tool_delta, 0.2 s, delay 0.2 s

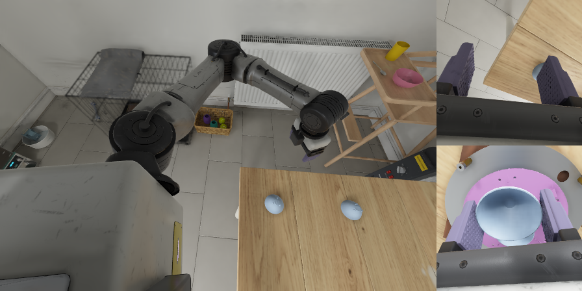R 245 535 -705, -10 99 -13, -78 0 63, 66. L 270 466 264, 17 99 3, 25 -1 -97, 76. Base. Camera 626, 0 87 50, 100 0 0

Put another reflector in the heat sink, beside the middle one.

R504497522500500502489 L500500500 B500500500
